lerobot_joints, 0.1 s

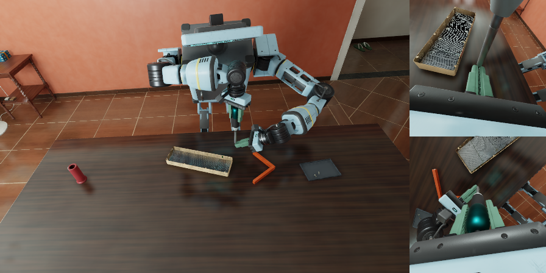R joints 144 3 -91 84 -69 93 121, 463 60 241, 1 -1 -100, -63 -77 0, 34. L joints 99 47 -81 101 -51 56 -73, 466 73 74, -23 -83 -50, -96 27 0, 2. Torso joints 331. Base. Camera 1240 -22 887, -72 -5 -69, 0 100 -8
{"right_j1.pos": 143.9, "right_j2.pos": 2.7, "right_j3.pos": -91.2, "right_j4.pos": 83.9, "right_j5.pos": -68.9, "right_j6.pos": 92.7, "right_j7.pos": 120.7, "right_grip.pos": 31, "left_j1.pos": 99.3, "left_j2.pos": 46.8, "left_j3.pos": -80.7, "left_j4.pos": 100.7, "left_j5.pos": -50.6, "left_j6.pos": 55.6, "left_j7.pos": -73.2, "left_grip.pos": 2, "t1.pos": 331.3, "forward.pos": 0.0, "left.pos": 0.0, "turn_left.pos": 0.0}

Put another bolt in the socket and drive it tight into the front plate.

{"right_j1.pos": 143.0, "right_j2.pos": 2.7, "right_j3.pos": -90.0, "right_j4.pos": 84.0, "right_j5.pos": -70.0, "right_j6.pos": 93.5, "right_j7.pos": 110.7, "right_grip.pos": 18, "left_j1.pos": 99.3, "left_j2.pos": 46.8, "left_j3.pos": -80.7, "left_j4.pos": 100.7, "left_j5.pos": -50.6, "left_j6.pos": 55.5, "left_j7.pos": -73.2, "left_grip.pos": 0, "t1.pos": 331.3, "forward.pos": 0.0, "left.pos": 0.0, "turn_left.pos": 0.0}
